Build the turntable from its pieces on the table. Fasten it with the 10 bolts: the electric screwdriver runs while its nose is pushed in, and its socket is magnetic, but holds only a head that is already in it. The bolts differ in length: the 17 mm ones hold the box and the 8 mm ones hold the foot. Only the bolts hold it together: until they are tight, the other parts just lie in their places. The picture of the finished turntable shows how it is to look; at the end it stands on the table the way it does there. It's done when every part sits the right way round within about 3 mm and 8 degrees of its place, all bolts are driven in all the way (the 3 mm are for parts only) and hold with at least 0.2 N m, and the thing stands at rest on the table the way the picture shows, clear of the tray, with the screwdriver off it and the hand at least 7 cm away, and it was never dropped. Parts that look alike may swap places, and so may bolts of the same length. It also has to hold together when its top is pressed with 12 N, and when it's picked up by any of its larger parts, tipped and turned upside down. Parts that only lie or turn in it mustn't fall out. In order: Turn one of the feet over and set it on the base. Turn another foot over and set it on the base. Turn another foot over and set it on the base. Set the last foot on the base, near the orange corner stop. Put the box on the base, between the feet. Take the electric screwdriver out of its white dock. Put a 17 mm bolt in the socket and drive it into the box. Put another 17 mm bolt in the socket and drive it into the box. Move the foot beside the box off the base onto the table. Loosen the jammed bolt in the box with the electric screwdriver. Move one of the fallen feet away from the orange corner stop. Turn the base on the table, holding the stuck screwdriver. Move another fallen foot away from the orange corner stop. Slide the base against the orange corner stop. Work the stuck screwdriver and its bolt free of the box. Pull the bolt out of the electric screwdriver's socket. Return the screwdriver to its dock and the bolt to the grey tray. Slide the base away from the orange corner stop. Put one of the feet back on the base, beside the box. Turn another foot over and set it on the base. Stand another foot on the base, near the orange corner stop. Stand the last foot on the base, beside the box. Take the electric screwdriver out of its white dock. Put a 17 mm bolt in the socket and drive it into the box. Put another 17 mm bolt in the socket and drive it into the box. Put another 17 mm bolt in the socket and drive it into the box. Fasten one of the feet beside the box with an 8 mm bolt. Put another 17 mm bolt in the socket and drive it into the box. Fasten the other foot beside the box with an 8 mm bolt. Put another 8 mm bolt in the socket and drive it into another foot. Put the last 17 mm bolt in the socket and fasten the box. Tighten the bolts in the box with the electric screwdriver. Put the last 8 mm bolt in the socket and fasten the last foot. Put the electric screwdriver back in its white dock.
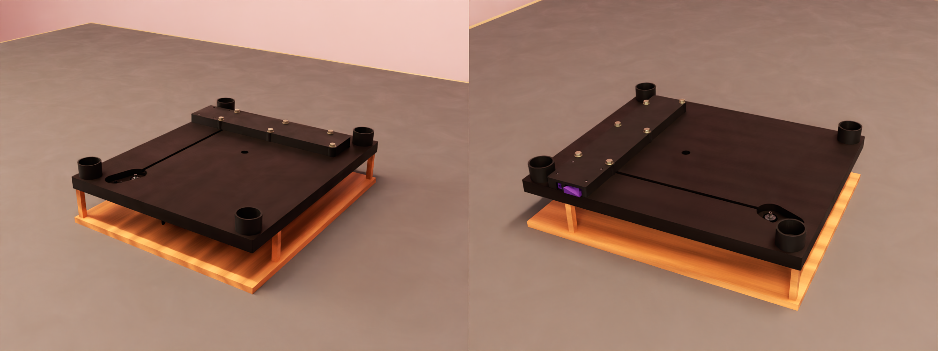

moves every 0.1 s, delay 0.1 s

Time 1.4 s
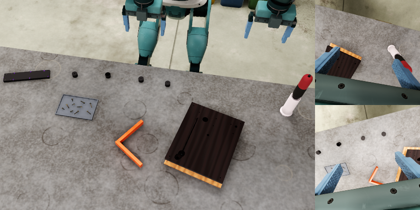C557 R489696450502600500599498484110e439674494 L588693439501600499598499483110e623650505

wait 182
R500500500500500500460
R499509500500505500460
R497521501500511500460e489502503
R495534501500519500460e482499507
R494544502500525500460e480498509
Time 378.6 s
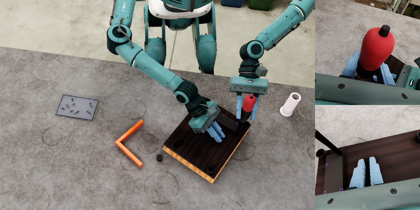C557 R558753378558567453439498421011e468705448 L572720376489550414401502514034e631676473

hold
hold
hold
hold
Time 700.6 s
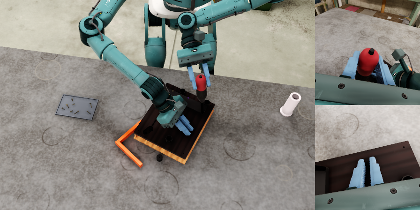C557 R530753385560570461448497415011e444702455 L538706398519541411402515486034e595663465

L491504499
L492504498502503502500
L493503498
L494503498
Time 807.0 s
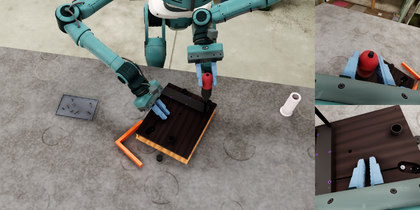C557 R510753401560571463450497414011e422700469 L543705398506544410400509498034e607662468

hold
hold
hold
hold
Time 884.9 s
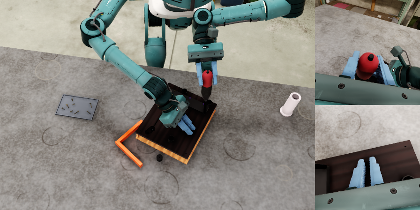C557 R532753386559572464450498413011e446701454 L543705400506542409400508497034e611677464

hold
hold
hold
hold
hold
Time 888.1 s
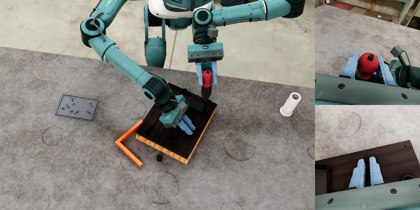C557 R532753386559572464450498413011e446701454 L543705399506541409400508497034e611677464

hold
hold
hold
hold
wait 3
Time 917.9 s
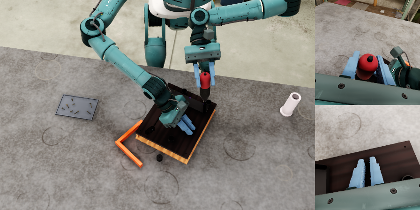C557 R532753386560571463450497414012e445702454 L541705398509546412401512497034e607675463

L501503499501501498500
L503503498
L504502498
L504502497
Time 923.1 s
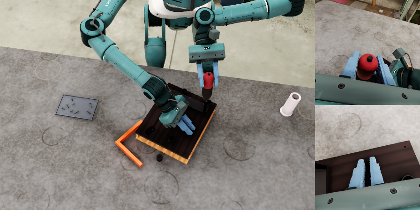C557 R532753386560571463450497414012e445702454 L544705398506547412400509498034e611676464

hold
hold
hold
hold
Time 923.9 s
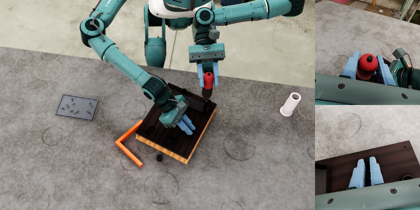C557 R532753386560571463450497414012e445702454 L544705398506547412400509498034e611676464

hold
hold
hold
hold
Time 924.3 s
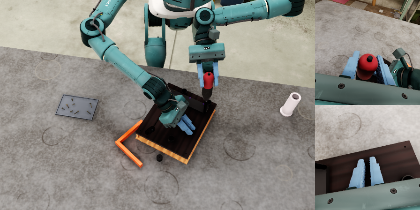C557 R532753386560571463450497414012e445702454 L544705398506547412400509498034e611676464

hold
hold
hold
hold
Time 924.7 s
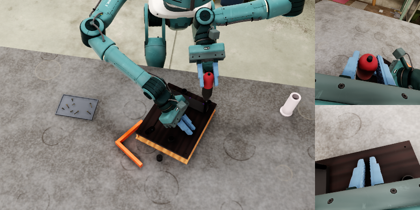C557 R532753386560571463450497414012e445702454 L544705398506547412400509498034e611676464

hold
hold
hold
hold
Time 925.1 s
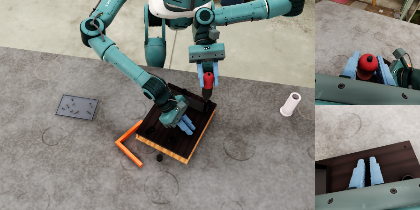C557 R532753386560571463450497414012e445702454 L544705398506547412400509498034e611676464

hold
hold
hold
hold
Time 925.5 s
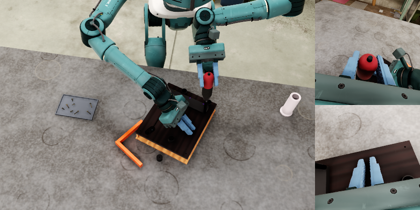C557 R532753386560571463450497414012e445702454 L544705398506547412400509498034e611676464

hold
hold
hold
hold
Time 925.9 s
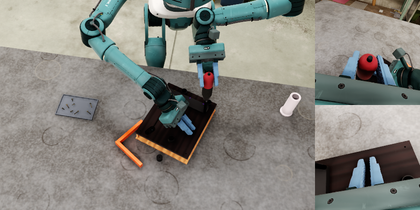C557 R532753386560571463450497414012e445702454 L544705398506547412400509498034e611676464

hold
hold
hold
hold
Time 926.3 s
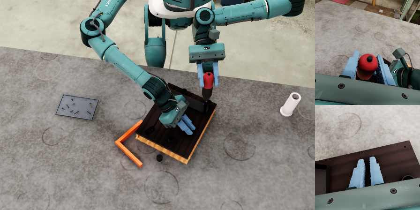C557 R532753386560571463450497414012e445702454 L544705398506547412400509498034e611676464

hold
hold
hold
hold
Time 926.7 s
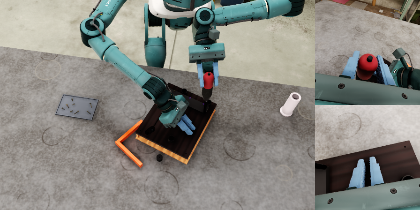C557 R532753386560571463450497414012e445702454 L544705398506547412400509498034e611676464

L502501496
L502502495
hold
hold
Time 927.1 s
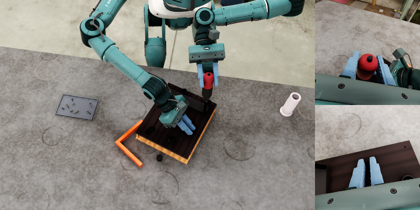C557 R532753386560571463450497414012e445702454 L544705397506547412400509498034e611676464

hold
hold
hold
hold
hold
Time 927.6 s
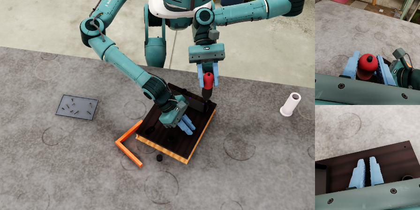C557 R532753386560571463450497414012e445702454 L543705397506547412400509498034e611676464

hold
hold
hold
hold
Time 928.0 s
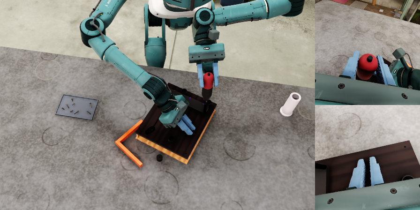C557 R532753386560571463450497414012e445702454 L543705397506547412400509498034e611676464

hold
hold
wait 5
L502502495
L502501494
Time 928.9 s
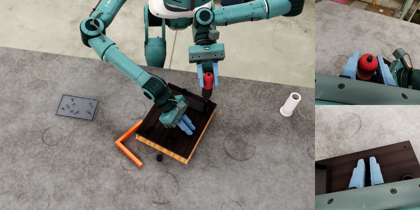C557 R532753386560571463450497414012e445702454 L543705397506547412400509498034e611676464

L501501494
L501501494
L502501494499500499500
hold
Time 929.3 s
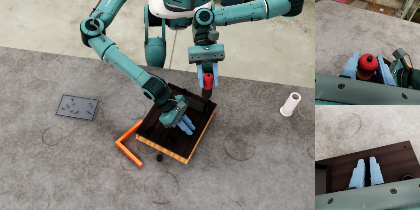C557 R532753386560571463450497414012e445702454 L543705397507548413400510498034e611676464

hold
hold
hold
hold
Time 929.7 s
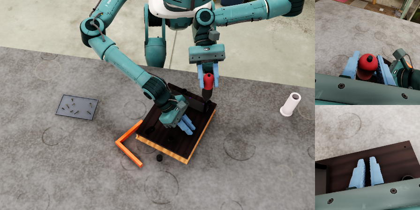C557 R532753386560571463450497414012e445702454 L543705397506548413400509498034e611676464

hold
hold
hold
hold
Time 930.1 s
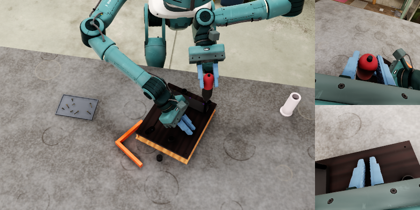C557 R532753386560571463450497414012e445702454 L544705397506548413400509498034e611676464

hold
hold
hold
L501501495
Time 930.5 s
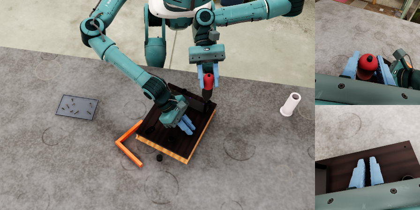C557 R532753386560571463450497414012e445702454 L544705397506548413400509498034e611676464

L500501494
L500501494
L500501494
L500501494
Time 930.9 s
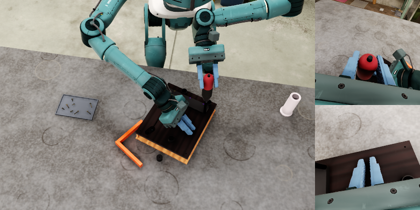C557 R532753386560571463450497414012e445702454 L543705396507548413400510498034e610676464

hold
hold
hold
hold
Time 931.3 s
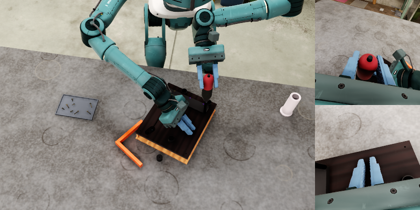C557 R532753386560571463450497414012e445702454 L543705396507548413401510498034e610676464

hold
hold
hold
hold
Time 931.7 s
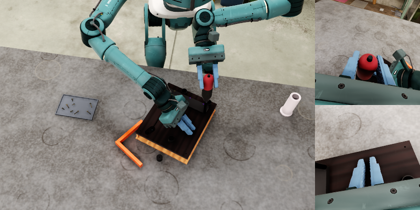C557 R532753386560571463450497414012e445702454 L543705396507548413400510498034e610676464

hold
hold
hold
hold
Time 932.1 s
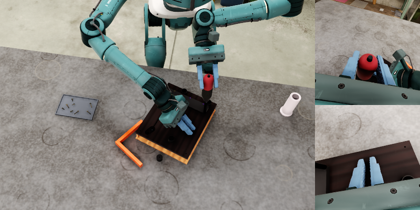C557 R532753386560571463450497414012e445702454 L543705396507548413400510498034e610676464

L500501494
L500501493
L500501493499500499500
L500501492
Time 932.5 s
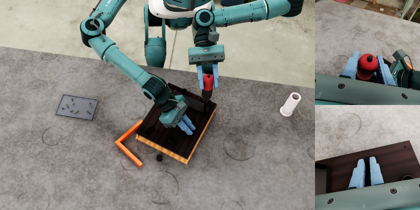C557 R532753386560571463450497414012e445702454 L543705396507549413401510498034e610676464

L500501492499500499500
L500501493
hold
hold
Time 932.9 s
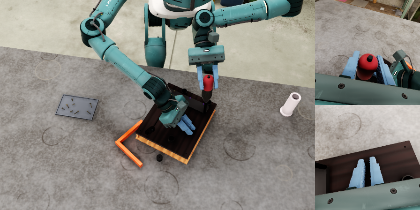C557 R532753386560571463450497414012e445702454 L543705395507549413401510497034e610676463

hold
hold
hold
hold
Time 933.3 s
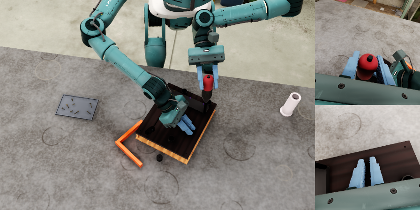C557 R532753386560571463450497414012e445702454 L543705395507549413401510498034e610676463

hold
hold
hold
hold
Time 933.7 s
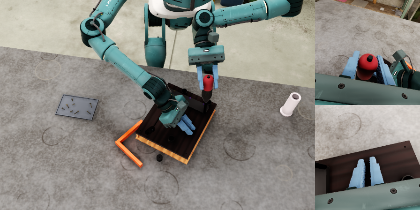C557 R532753386560571463450497414012e445702454 L543705395507549413401510498034e610676463

hold
hold
L500501493499500500500
L500501492
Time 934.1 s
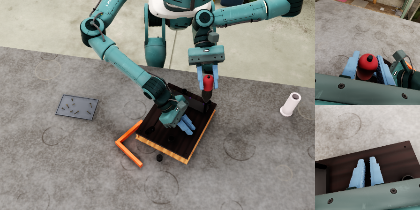C557 R532753386560571463450497414012e445702454 L543705395507549413401510498034e610676463

L499502492500500499500
hold
L500501493499500500500
hold
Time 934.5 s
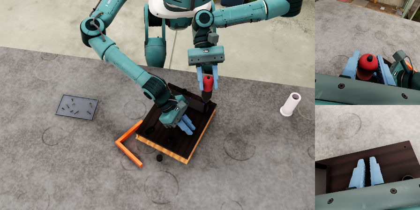C557 R532753386560571463450497414012e445702454 L543705395507550413401510498034e609676463

hold
hold
hold
hold
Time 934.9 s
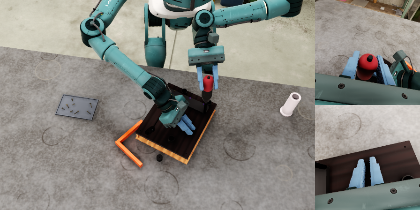C557 R532753386560571463450497414012e445702454 L543705395507550413401510497034e609676463

hold
hold
hold
hold
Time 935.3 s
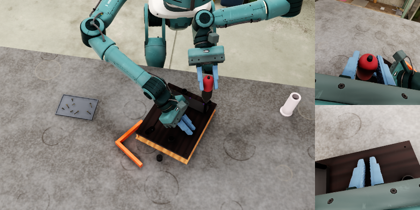C557 R532753386560571463450497414012e445702454 L543705395507550413401510497034e609676463

hold
hold
hold
L499502492
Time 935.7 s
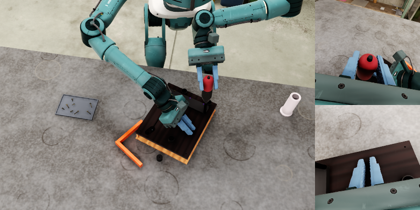C557 R532753386560571463450497414012e445702454 L543705395507550413401510497034e609676463

L499502491500500499500
L499502491
hold
hold
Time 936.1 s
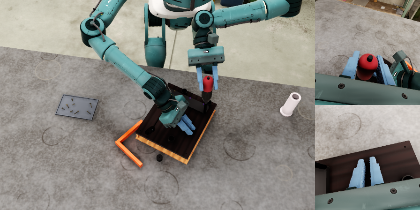C557 R532753386560571463450497414012e445702454 L543705394508550414401510497034e609676463

hold
hold
hold
hold
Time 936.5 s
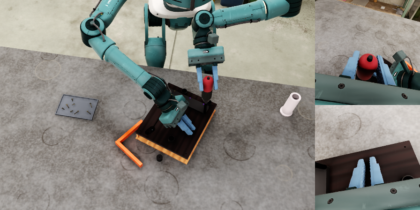C557 R532753386560571463450497414012e445702454 L543705394508550414401510497034e609676463

L500502492
hold
hold
hold
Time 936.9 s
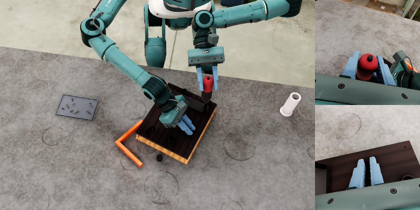C557 R532753386560571463450497414012e445702454 L543705394508550414401510497034e609676463

hold
hold
hold
hold
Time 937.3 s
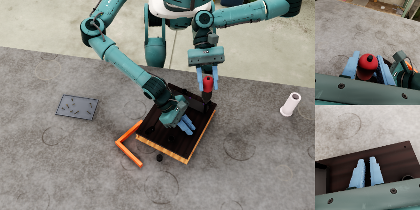C557 R532753386560571463450497414012e445702454 L543705394508550414401510497034e609676463

L499502491500500500500
L499503490
L499503490
hold
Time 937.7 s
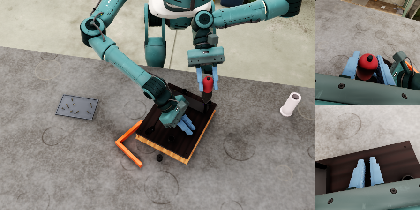C557 R532753386560571463450497414012e445702454 L543705394508551414401511497034e608676463

hold
hold
hold
hold
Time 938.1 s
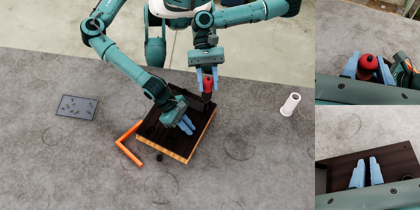C557 R532753386560571463450497414012e445702454 L543705394508551414401511497034e608676463

hold
hold
hold
hold
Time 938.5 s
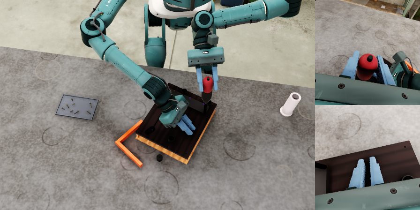C557 R532753386560571463450497414012e445702454 L543705394508551414401511497034e608676463

hold
hold
hold
hold
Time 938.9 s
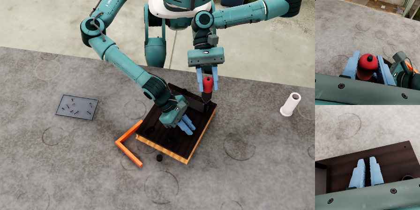C557 R532753386560571463450497414012e445702454 L543705393508551414401510497034e608676463

L500502493
L501502495
L502502497
L502501498
